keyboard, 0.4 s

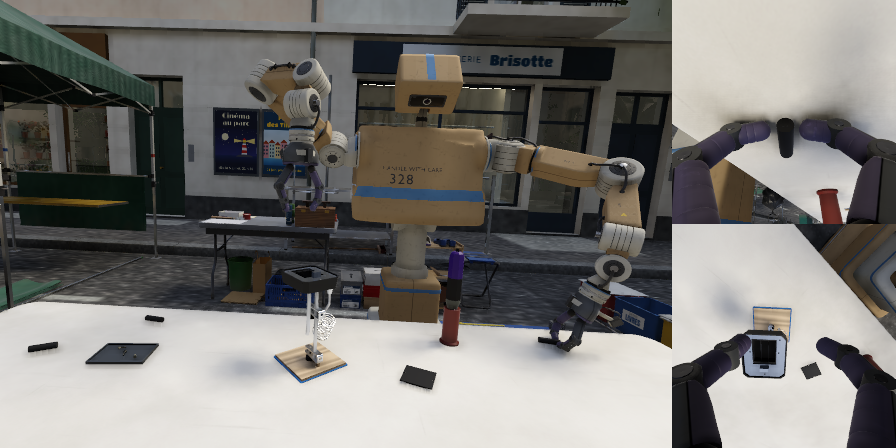R -84 76 813, 0 100 -1, 79 0 61, 59, tips 0 -38 146, 0 37 146. L 583 408 820, -39 91 11, -28 0 -96, 23, tips 0 21 130, 0 -19 130. Base. Camera 409, 1 14 99, 100 -4 0

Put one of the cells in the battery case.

L> f2 x15 thumb 0 -3 -1 index 0 5 -2
